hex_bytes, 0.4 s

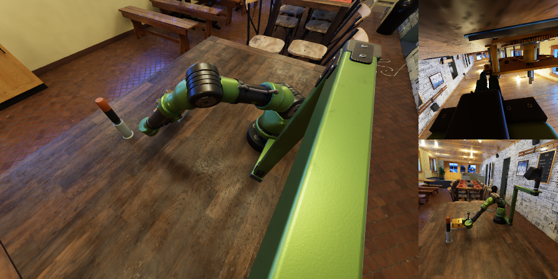R -128 460 516, 44 23 87, -90 3 45, 8. Camera 534, 0 83 55, 100 0 0

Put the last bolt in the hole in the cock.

800800800800800800C0A
